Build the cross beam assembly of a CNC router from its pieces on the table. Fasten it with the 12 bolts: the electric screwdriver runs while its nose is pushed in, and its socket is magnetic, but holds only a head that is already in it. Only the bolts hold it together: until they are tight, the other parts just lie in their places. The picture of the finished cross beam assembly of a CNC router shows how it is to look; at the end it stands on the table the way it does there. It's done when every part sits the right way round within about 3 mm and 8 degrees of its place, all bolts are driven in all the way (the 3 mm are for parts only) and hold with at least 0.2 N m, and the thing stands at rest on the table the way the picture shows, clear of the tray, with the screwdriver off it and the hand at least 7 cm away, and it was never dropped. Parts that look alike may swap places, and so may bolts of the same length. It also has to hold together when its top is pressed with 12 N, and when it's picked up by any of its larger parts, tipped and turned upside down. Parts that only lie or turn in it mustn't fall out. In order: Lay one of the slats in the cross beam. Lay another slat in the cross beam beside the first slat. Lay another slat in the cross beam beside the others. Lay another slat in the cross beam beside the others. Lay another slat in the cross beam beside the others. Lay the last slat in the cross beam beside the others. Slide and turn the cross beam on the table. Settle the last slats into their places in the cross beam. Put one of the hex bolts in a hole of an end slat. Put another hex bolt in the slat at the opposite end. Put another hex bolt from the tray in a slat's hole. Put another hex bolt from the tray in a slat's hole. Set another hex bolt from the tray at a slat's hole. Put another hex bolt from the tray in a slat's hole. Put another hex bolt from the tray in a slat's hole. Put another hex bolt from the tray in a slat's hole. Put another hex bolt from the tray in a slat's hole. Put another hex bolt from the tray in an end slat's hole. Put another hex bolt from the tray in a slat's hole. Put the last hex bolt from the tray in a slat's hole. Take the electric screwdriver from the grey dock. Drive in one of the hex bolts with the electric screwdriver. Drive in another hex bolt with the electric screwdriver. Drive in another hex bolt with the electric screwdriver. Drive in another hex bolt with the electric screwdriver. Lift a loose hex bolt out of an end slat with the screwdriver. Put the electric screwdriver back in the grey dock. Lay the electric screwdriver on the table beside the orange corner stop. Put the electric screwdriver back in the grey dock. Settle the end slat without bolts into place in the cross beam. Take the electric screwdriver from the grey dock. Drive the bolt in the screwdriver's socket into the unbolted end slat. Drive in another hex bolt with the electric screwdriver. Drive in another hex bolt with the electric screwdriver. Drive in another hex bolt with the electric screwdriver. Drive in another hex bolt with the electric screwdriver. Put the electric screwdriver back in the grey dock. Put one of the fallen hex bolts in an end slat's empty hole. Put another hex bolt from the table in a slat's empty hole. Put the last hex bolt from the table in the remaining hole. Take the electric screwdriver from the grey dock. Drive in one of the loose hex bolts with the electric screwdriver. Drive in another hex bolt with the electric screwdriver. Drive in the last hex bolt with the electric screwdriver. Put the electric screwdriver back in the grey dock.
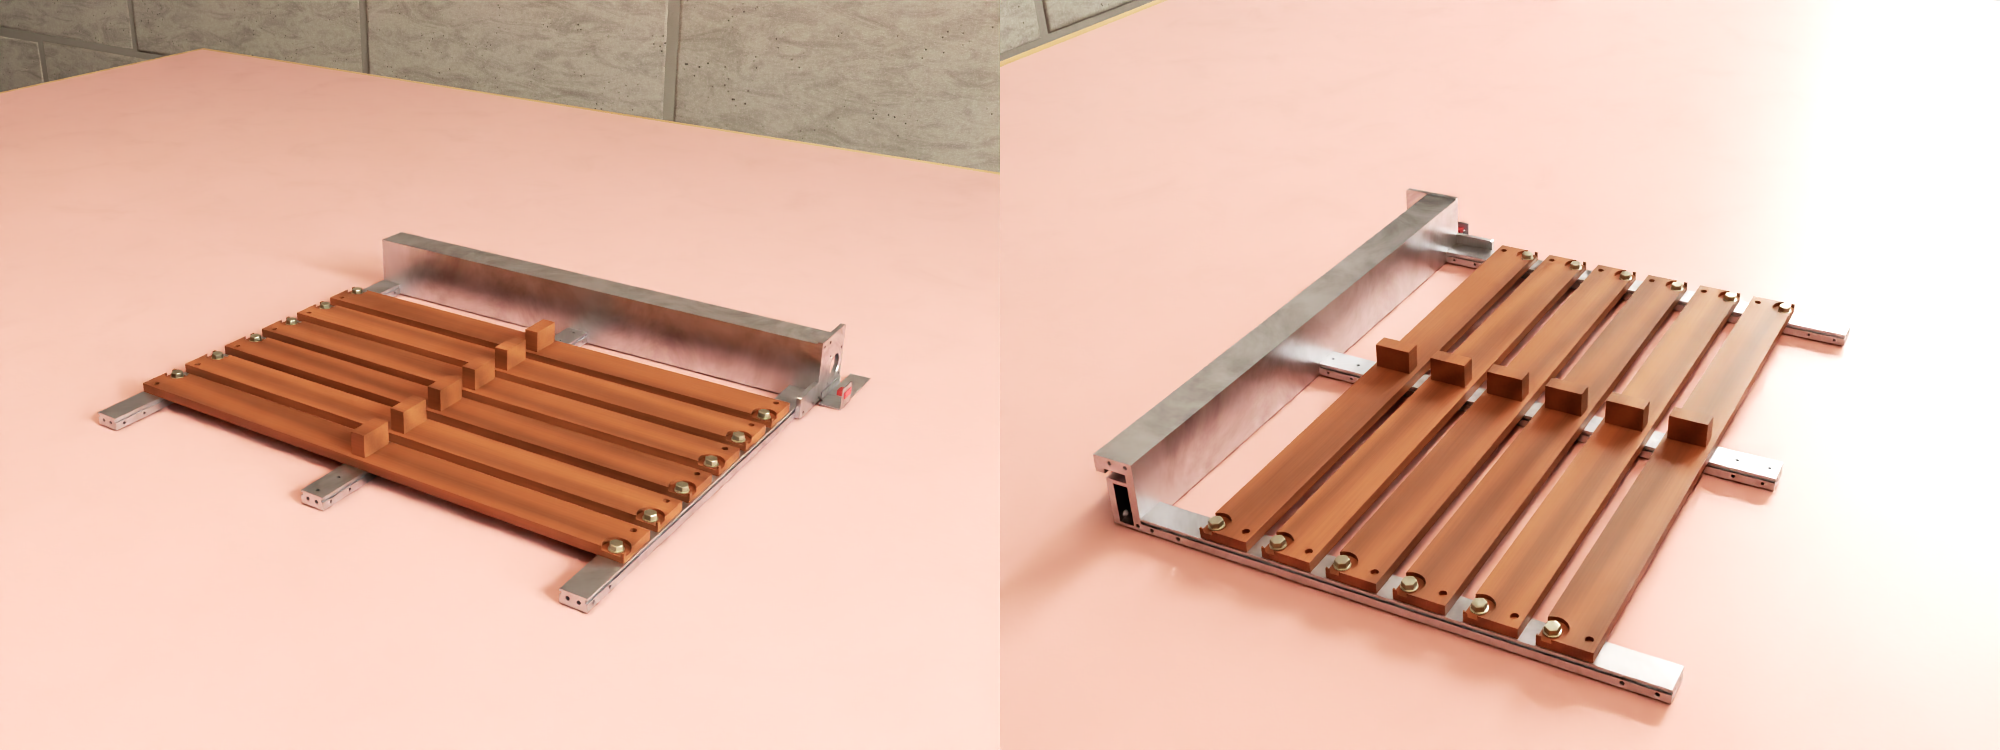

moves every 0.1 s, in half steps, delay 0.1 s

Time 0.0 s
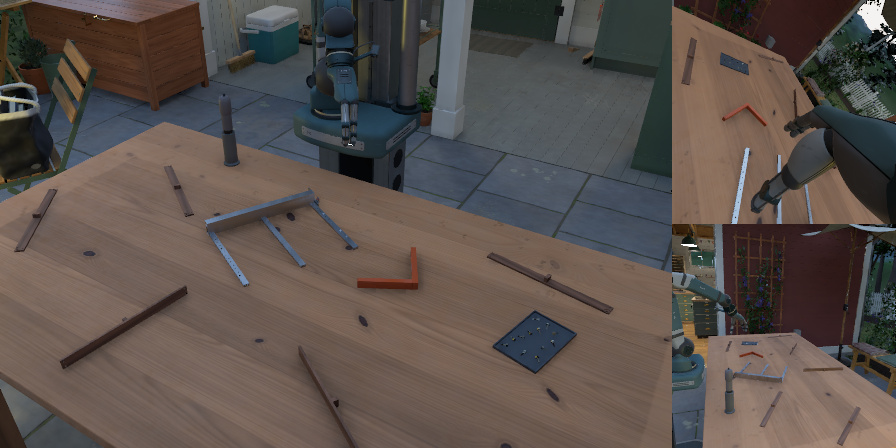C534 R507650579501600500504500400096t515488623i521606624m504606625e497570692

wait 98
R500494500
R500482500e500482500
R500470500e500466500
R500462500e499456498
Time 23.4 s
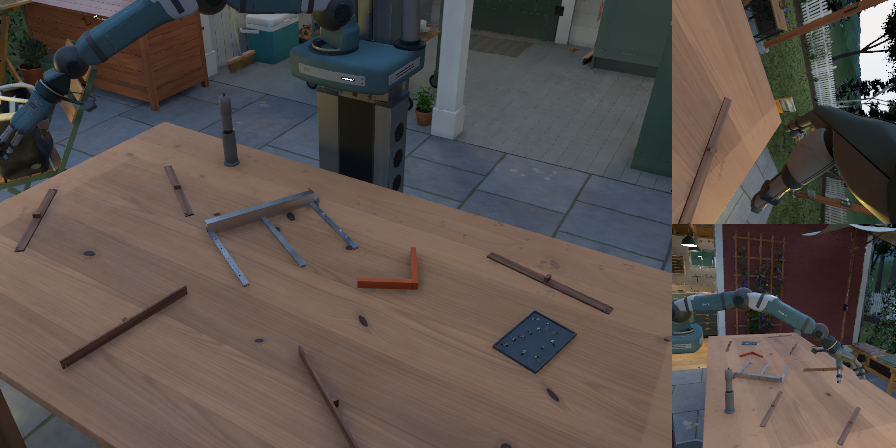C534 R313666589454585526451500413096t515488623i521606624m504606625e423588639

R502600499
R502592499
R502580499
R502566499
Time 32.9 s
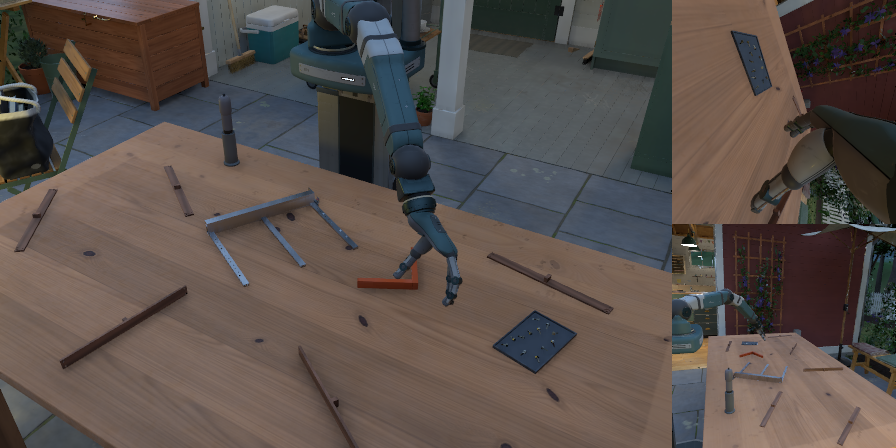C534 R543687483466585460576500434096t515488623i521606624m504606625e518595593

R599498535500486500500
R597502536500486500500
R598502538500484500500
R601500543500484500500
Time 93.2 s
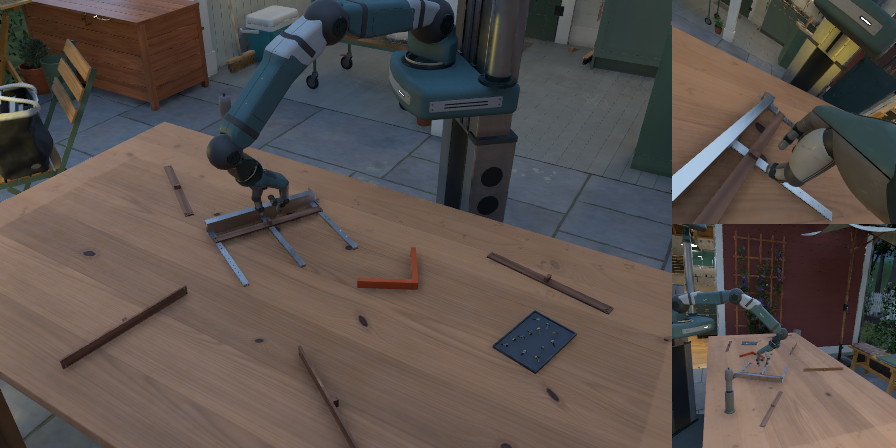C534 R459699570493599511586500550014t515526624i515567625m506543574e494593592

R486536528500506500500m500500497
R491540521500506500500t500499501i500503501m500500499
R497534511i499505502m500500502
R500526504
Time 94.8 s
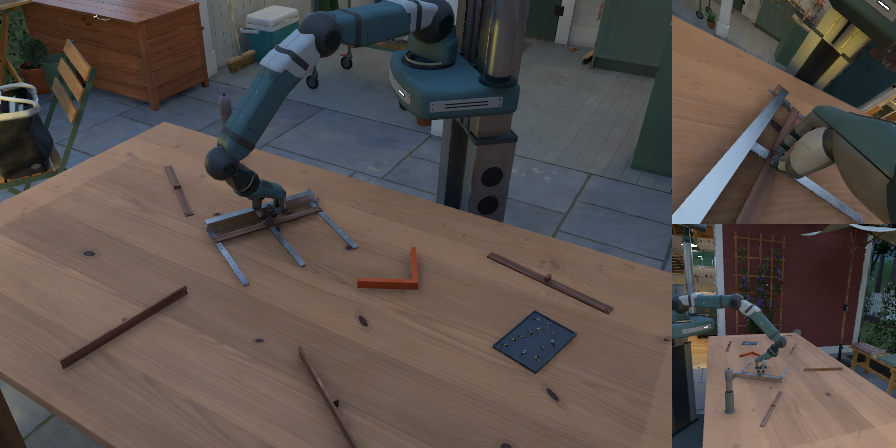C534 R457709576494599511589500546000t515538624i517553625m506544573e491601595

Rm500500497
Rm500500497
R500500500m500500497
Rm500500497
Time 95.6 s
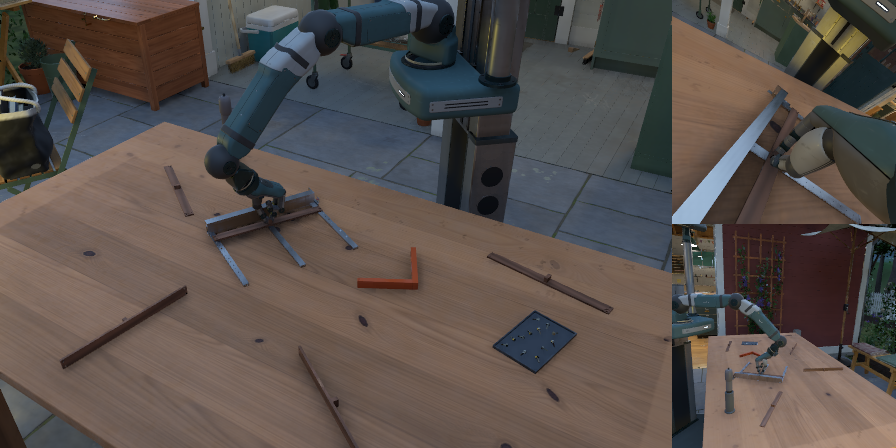C534 R457708576494599511589500546000t515539624i517553626m507544565e491600595

R500470500m500501498
R500462500t501506498
R503460501
R500462500
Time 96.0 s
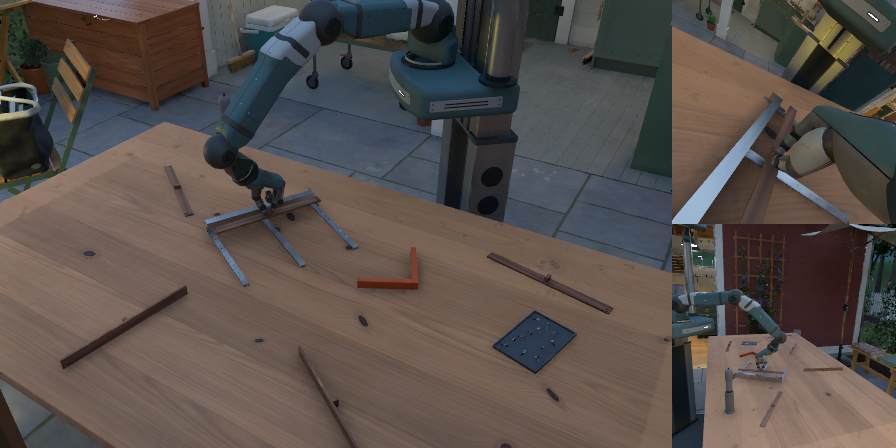C534 R457701576494599511589501546000t515538624i517553625m507545563e492594595

R500470500t501507498
R500480500
R500488500
hold
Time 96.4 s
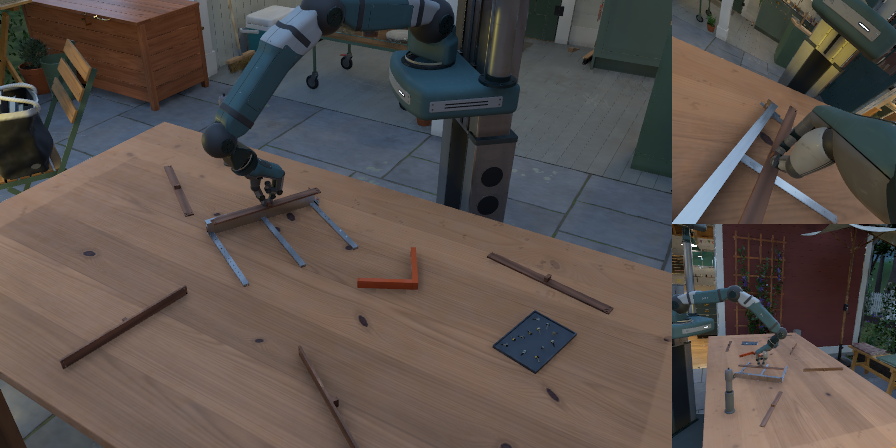C534 R457695576494599511589501546000t515538624i517553625m507545563e493589596

hold
hold
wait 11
R502496499500504504500
R502492499502508508500
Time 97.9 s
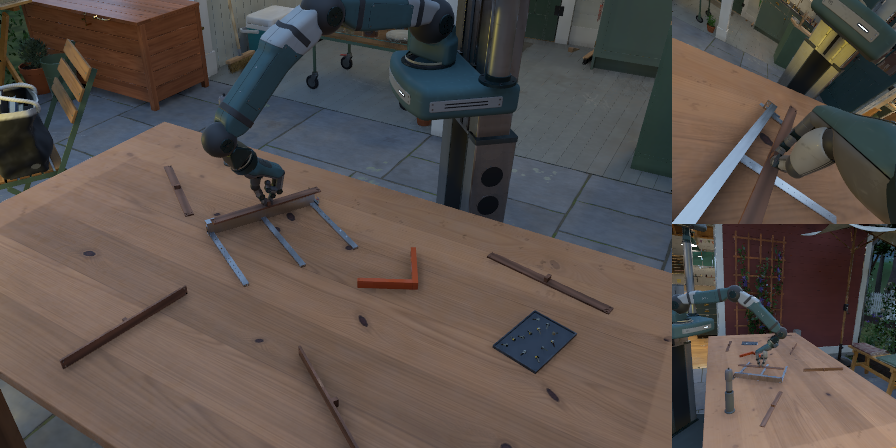C534 R457695576494599511589500546000t515538624i517553625m507545563e493588596

R504488498505514513500
R505484497505518518500t502507498
R508482498506522520500
R508480498506524520500
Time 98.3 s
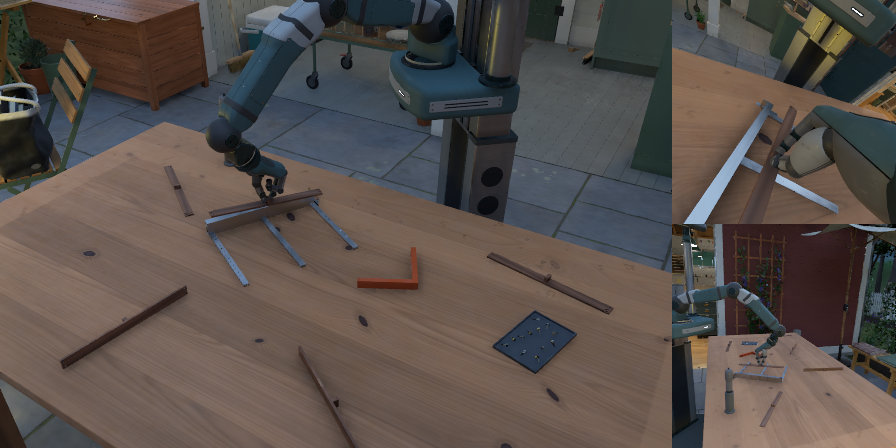C534 R458692576484598515593510535000t515538624i517553625m507545563e495581596

R505480497504524520500t501507498
R503480496504524520500
R504482495503526519500
R504482495503526519500
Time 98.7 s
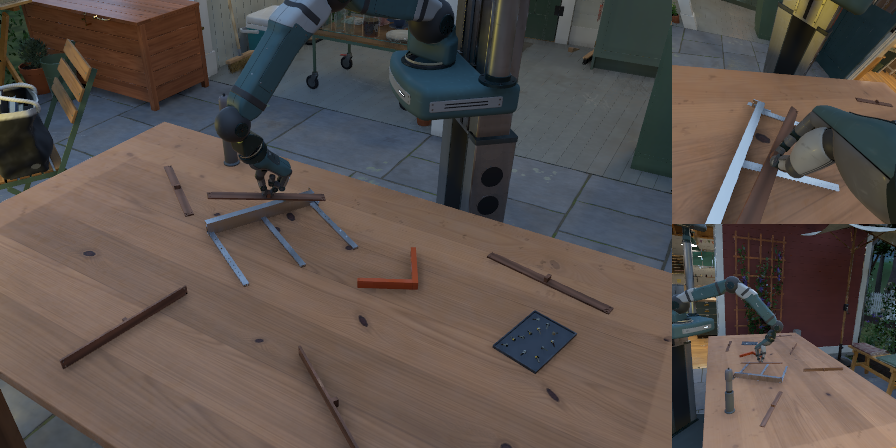C534 R459688575474594522596521520000t516538624i517553625m507545563e498575596

R504480498501528520500
R504480500501528518500
R504482498501528518500
R501484497500528516500
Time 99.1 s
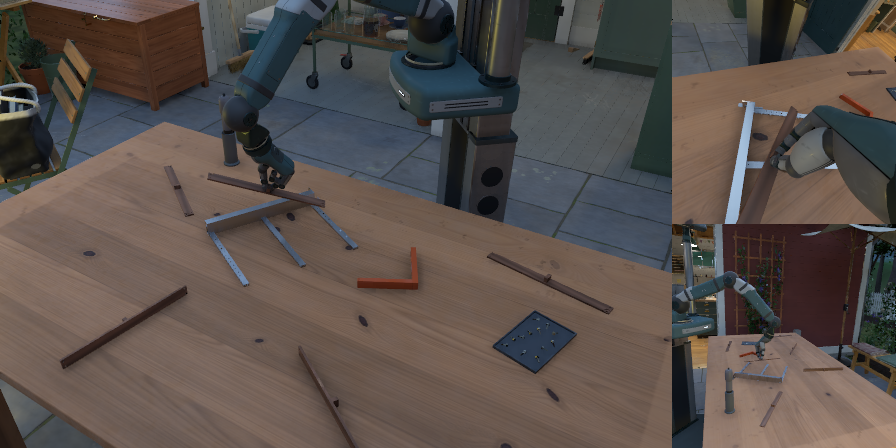C534 R459684575466589530594535501000t515538624i517553625m507545563e501569597

R501484497500528516500
R501484497498530517500
R501486497498530517500
R501488497497530515500
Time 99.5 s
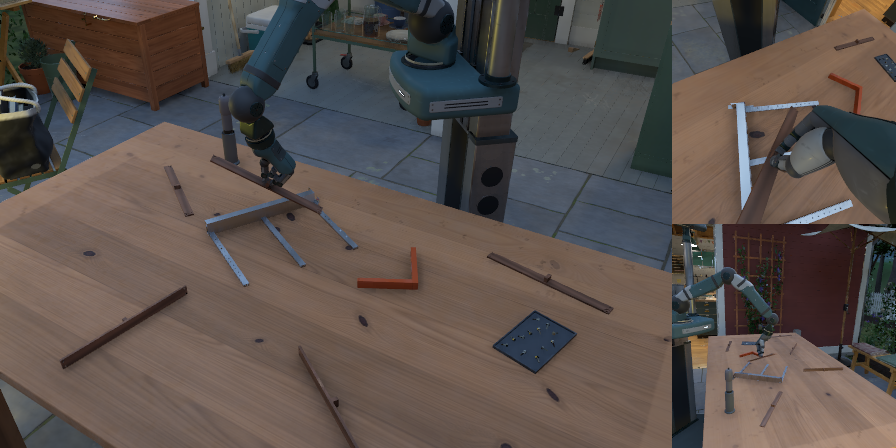C534 R460680574462585537586547481000t515538624i517553625m507545563e503563599

R501488497496530514500
R501488497496530514500i501494498
R498490496496532514500
R499494498496532514500
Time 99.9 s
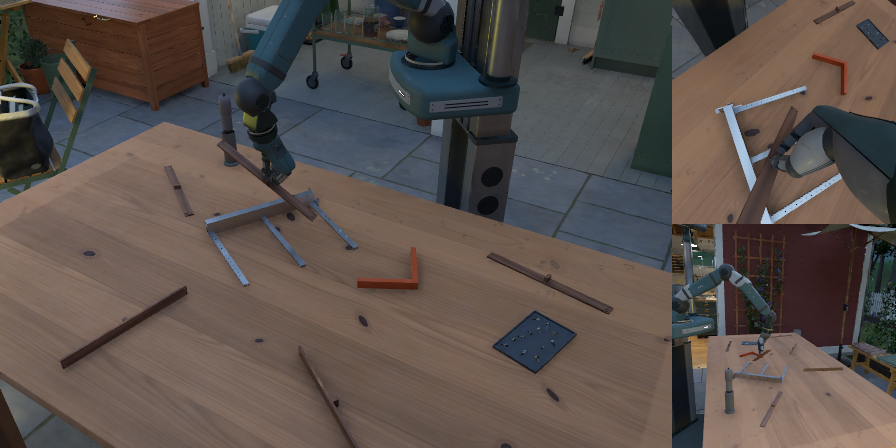C534 R460678573462581544573556461000t516538624i517553625m507545563e506559600

R498494496493532513500
R501496497493532513500
R501498497493532513500
R498498496492532511500
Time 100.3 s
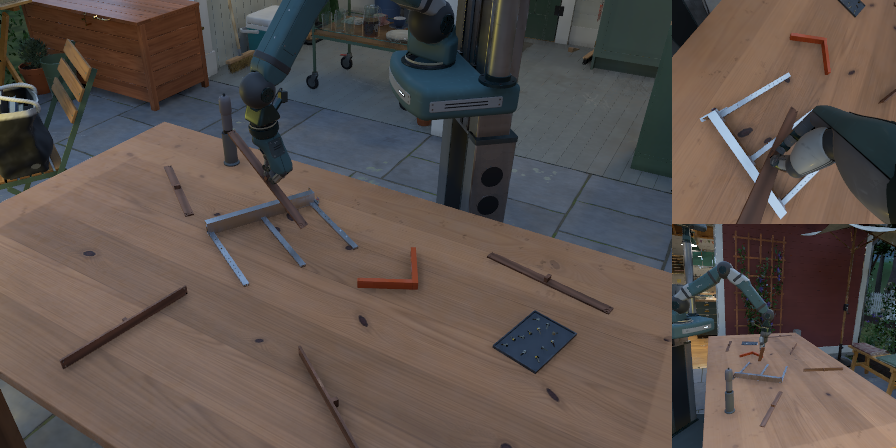C534 R460676573466580550555560442000t516539624i516553625m507545563e507556602

R496500497492532511500
R497502499491532509500
R496504497490534510500
R497506499490534510500
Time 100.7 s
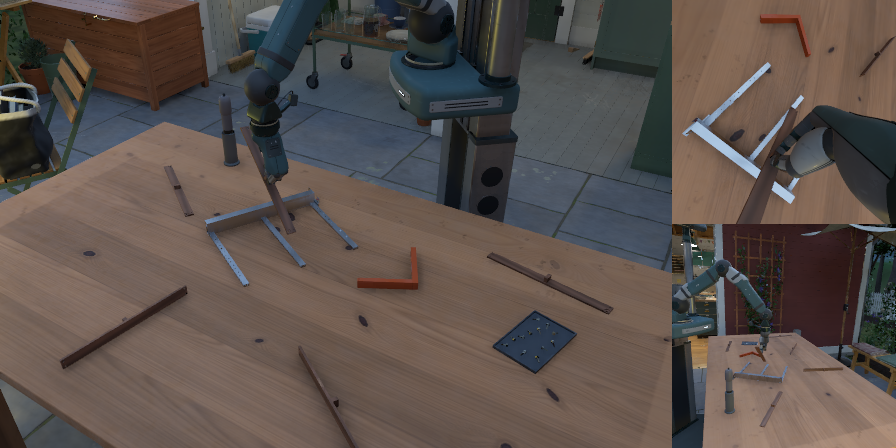C534 R460677572472580553534560428000t516539624i516553625m507545563e508554603

R497508499489534508500
R497508499489532508500
R497510499489532508500
R498512501488534507500
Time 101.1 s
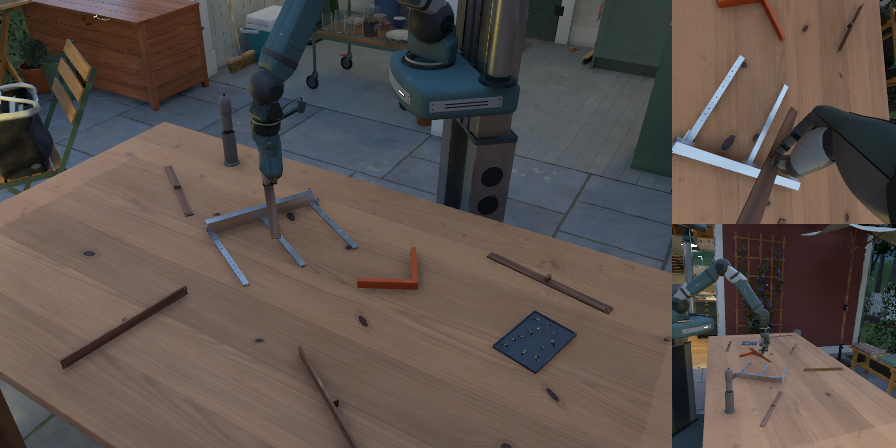C534 R459679572481583552507554416000t516539624i516553625m507545563e509552605

R496512502486534508500
R496514502486532508500
R496516502485532506500
R498518501485534506500i501493498
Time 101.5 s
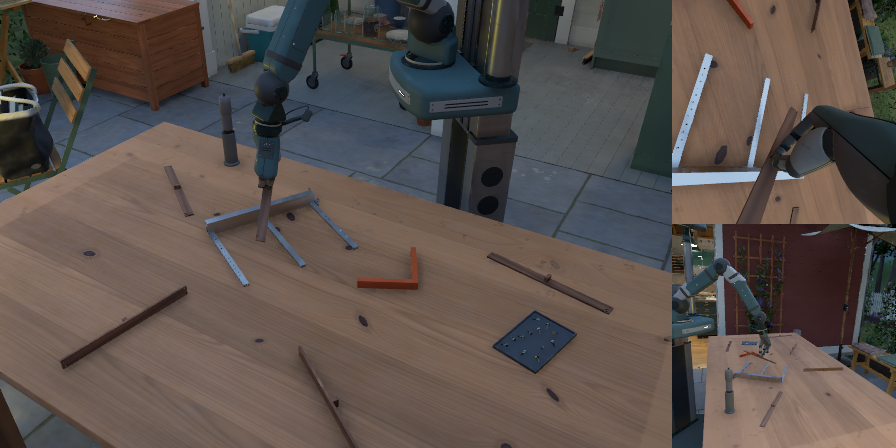C534 R459681572489587548485546413000t516539624i516553625m507545563e508552606

R498518501485534506500
R499518503484532504500
R497518504482532505500i501493497
R498520505482532505500
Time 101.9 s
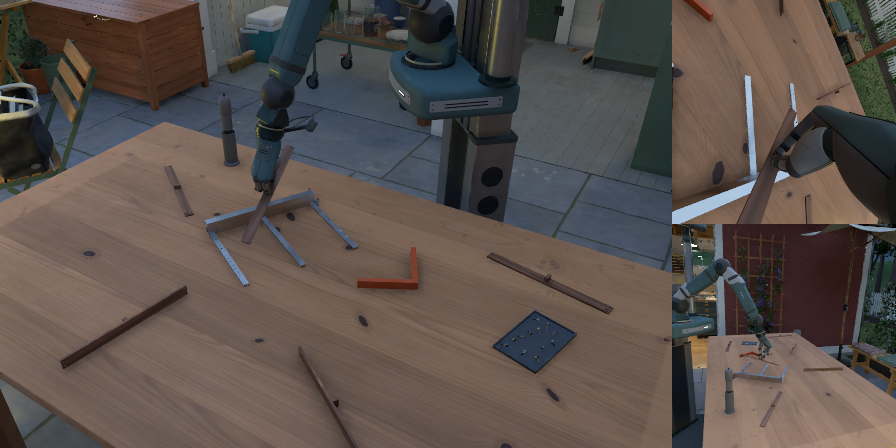C534 R459685572497592540461535415000t516539624i516553626m507545563e507553606

R498518505481532503500
R500518504481532503500
R500518504481532503500
R497518504480532504500
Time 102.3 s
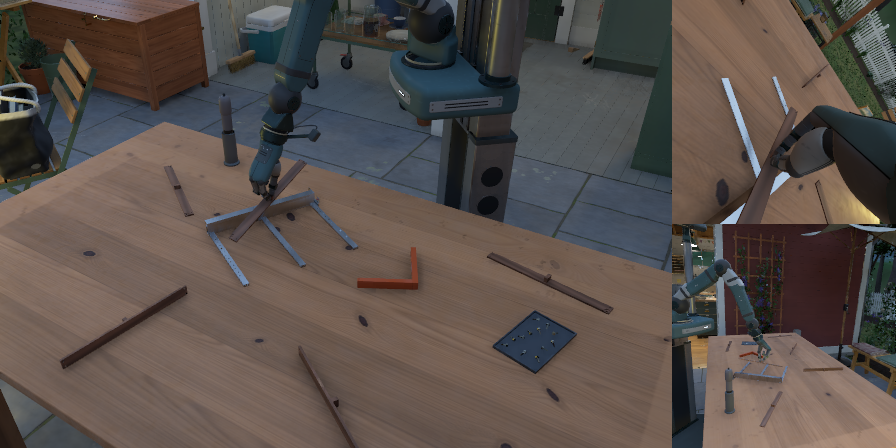C534 R459690572502596527440523423000t516538624i516553625m507545563e505554607

R498520505479530502500
R499520507479530502500
R500520509479530502500
R502520508478528501500
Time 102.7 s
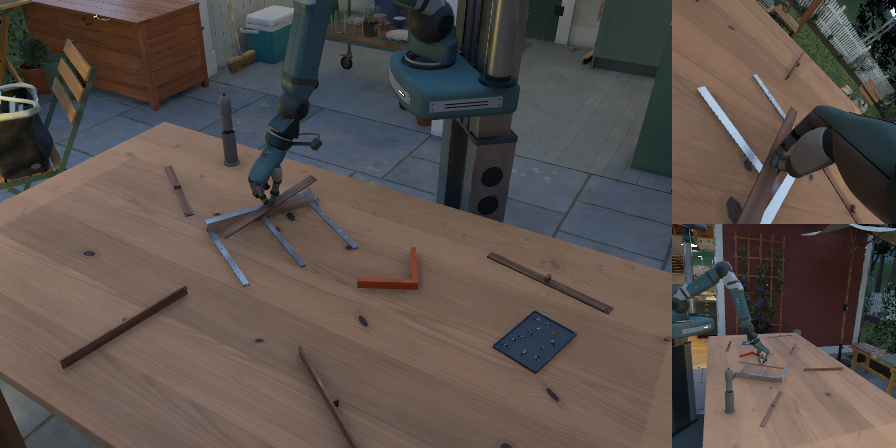C534 R459694573505599511423510437000t516538624i516553625m507545563e503557607

R501520506479526500500
R498518505480524501500
R499514507485518501500
R500508504491510500500
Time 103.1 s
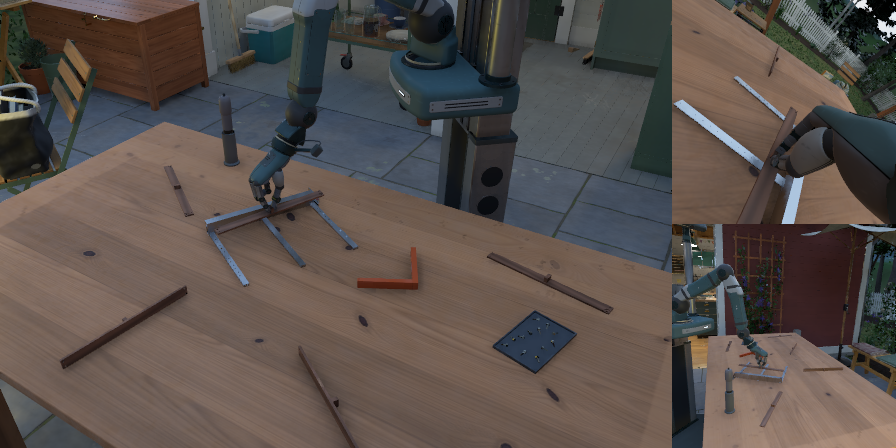C534 R459698573505600494412501453000t516538624i516553625m507545563e500561606

R501504502496504500500
R500502500
hold
R500500500500500500500
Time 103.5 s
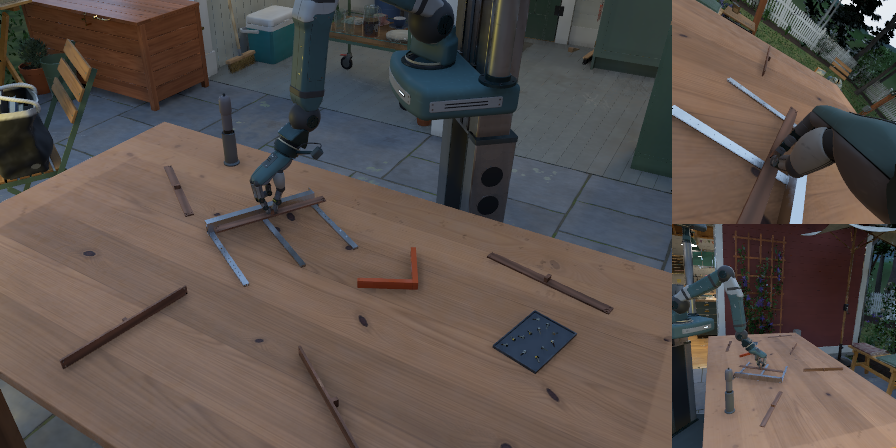C534 R459700574504599489409499458000t516538624i516553625m507545563e499562606

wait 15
R498500501t500507498
R495510507503498501500
R490522515507496501500
R491528512t501507498
R495530507
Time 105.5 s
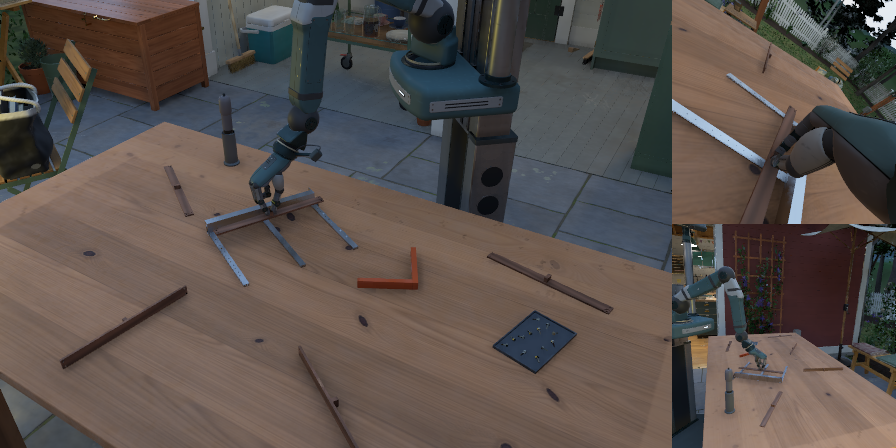C534 R457702575504600492410500456000t515538624i516553625m507545563e497564606

R496518505
R499506503
hold
R501500502
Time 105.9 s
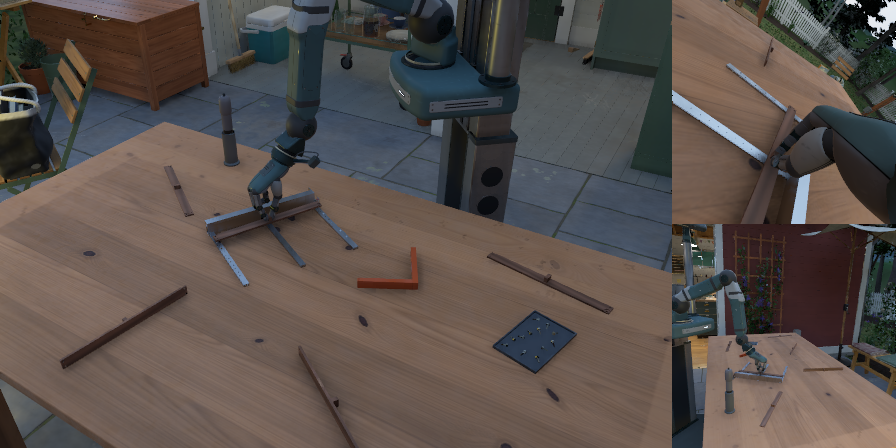C534 R457706576504600493410500456000t515538624i516553625m507545563e495568606

hold
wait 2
Ri501494498
hold
hold
